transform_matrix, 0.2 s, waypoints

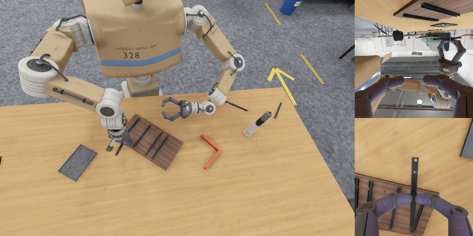R 423 -206 837, 0 0 -100, -64 -77 0, 4, tips 0 -11 130, 0 10 131. L 333 11 894, -26 -97 0, 97 -26 0, 28, tips 0 22 130, 0 -22 130. Base. Camera 764 -171 1637, -42 28 -86, 36 92 12
right matrix: 0.766 -0.643 0.001 0.423 -0.643 -0.766 0.000 -0.206 0.001 -0.001 -1.000 0.837; gripper: 0.004; thumb: 0.000 -0.011 0.130; index: 0.000 0.010 0.131
left matrix: -0.001 0.966 -0.260 0.333 -0.001 -0.260 -0.966 0.011 -1.000 -0.001 0.001 0.894; gripper: 0.028; thumb: 0.000 0.022 0.130; index: 0.000 -0.022 0.130
base: 0.000 0.000 0.000

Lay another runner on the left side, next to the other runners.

right matrix: 0.707 -0.707 0.000 0.424 -0.707 -0.707 0.000 -0.155 0.000 0.000 -1.000 0.829; gripper: 0.000; thumb: 0.000 -0.003 0.125; index: 0.000 -0.002 0.123
left matrix: -0.001 0.966 -0.260 0.333 -0.001 -0.260 -0.966 0.011 -1.000 0.000 0.001 0.895
